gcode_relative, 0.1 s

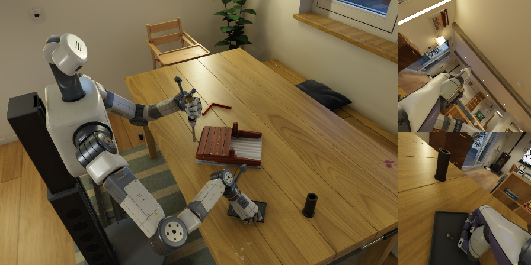R 546 -393 -3, 19 7 -98, 34 -94 0, 0, tips 18 39 104, 19 56 105, 7 44 70, -10 40 62, -21 40 56. L 396 -130 414, -71 -66 24, -70 65 -31, 0, tips 69 -93 80, 22 -49 86, 5 -44 82, -11 -41 78, -29 -46 74. Base. Camera 132 -1002 1037, 27 73 -63, 92 -40 -7

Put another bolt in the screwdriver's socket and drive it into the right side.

T1 G91 G1 X-0.1 Y0.2 Z-0.4 A0.0 B0.0 C0.0 S0.2
T1 M100 (thumb) -0.2 1.8 -0.9
T1 M100 (index) 0.3 -1.0 -0.5
T1 M100 (middle) 0.0 0.0 -1.7
T1 M100 (ring) 0.0 0.0 -1.5
T1 M100 (little) -0.9 0.5 -0.7
